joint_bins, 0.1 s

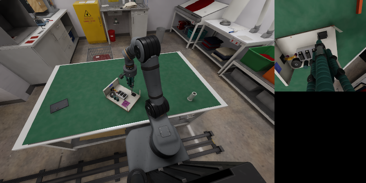R joints 1 -16 23 108 -16 58 15, 545 86 152, -1 0 -100, -27 -96 0, 30. Torso joints 707. Base. Camera 12 153 772, 58 -13 -80, -22 -98 0

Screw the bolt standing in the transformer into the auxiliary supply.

128 128 129 128 128 127 128 1 128 128 128 128
